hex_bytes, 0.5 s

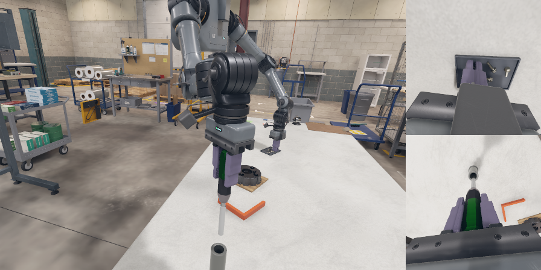R 56 238 409, 0 100 0, -56 0 83, 28. L 469 533 1260, 0 100 0, -85 0 -53, 4. Base. Camera 549, 1 34 94, 100 -4 0

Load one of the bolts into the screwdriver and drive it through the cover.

800800800800800800FF27F980075C800800800FF5800800800
